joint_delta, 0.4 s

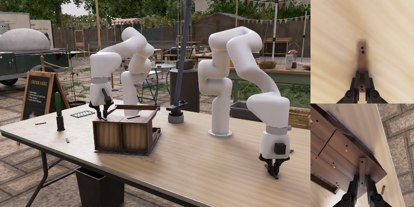R joints 78 42 -66 92 39 73 -62, 568 -53 183, 0 0 -100, 92 -39 0, 19. L joints -20 26 -29 124 22 35 -28, 381 699 26, 0 0 -100, -59 81 0, 10. Camera 1466 958 544, -77 -59 -23, -60 80 -3

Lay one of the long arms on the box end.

R502494496495493508504500 L507486491502488511508490
